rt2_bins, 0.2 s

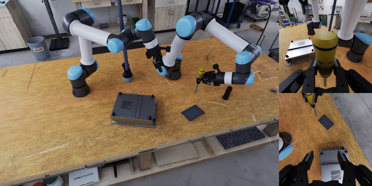R 404 153 383, 18 37 -91, 89 -45 -1, 62. L 457 420 281, -65 -69 -31, -73 69 0, 35. Camera 1235 -185 999, -71 17 -69, 25 97 -2

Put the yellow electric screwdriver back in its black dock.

0 128 93 121 123 130 128 70 126 164 129 128 128 128 254
